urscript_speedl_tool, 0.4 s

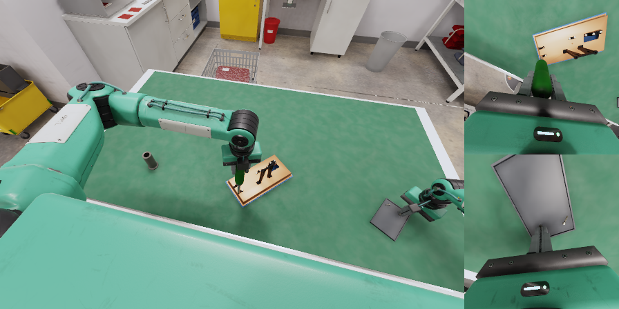R 679 758 248, 0 100 0, -52 0 86, 2. L 25 553 325, 0 100 3, 99 0 12, 33. Base. Camera 773, 0 82 57, 100 0 0

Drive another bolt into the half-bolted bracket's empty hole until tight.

speedl(in_tool([0.000, 0.000, 0.000, 0.00, 0.00, 0.00]), a=5) # right
rq_move(255) # right
speedl(in_tool([0.000, 0.000, 0.000, 0.00, 0.00, 0.00]), a=5) # left
rq_move(201) # left
set_base([0.000, 0.000, 0.000])
